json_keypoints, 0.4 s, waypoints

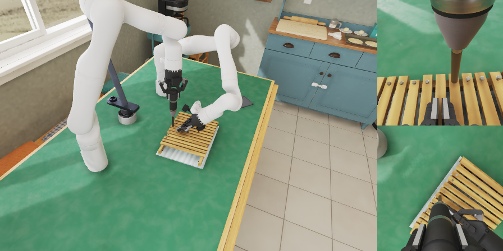R 277 18 250, 0 -1 -100, 77 64 0, 36. L 334 -2 71, -70 -12 -70, -8 99 -10, 4. Camera 678 -801 889, -26 69 -67, 92 40 5
{"right": {"points": [276.6, 18.9, 369.6, 255.8, 0.2, 249.6, 298.4, 36.0, 249.6]}, "left": {"points": [418.7, 13.4, 155.4, 333.4, 10.2, 70.3, 335.2, -13.3, 72.6]}}

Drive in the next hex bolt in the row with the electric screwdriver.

{"right": {"points": [276.5, 17.4, 363.3, 259.5, 2.3, 243.3, 294.7, 31.8, 243.3]}, "left": {"points": [417.9, 14.1, 149.8, 332.9, 12.3, 64.1, 335.0, -14.4, 66.8]}}
